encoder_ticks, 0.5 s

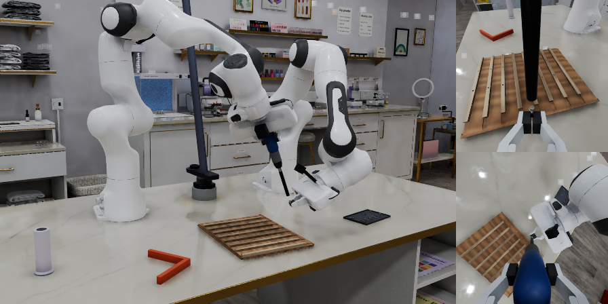R joints 23 -6 6 135 46 50 -134, 468 -43 302, -12 56 -82, 75 60 29, 35. L joints 6 31 15 123 72 59 31, 496 38 95, -31 -83 -46, -94 34 0, 2. Camera 1574 -923 509, -82 54 -17, 55 84 1
2314,1974,2120,3583,2567,2616,526,35,2115,2406,2224,3451,2864,2721,2403,2

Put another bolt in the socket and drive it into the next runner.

2318,1997,2124,3582,2580,2596,512,0,2115,2405,2224,3451,2864,2721,2403,3
